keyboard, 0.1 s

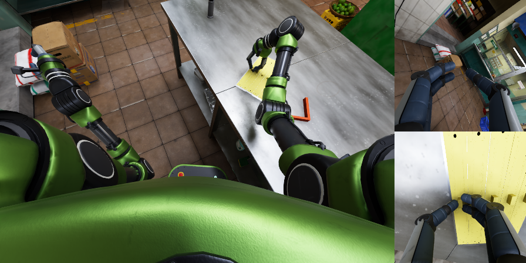R 315 593 614, 0 100 0, 81 0 -59, 5, tips 0 -12 145, 12 10 146, -12 10 146. L -571 367 412, -83 17 53, 24 -75 62, 19, tips 0 19 145, 12 -18 147, -12 -18 147. Base. Camera 1378, 0 93 36, 100 0 0

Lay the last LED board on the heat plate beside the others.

R> r2 x3
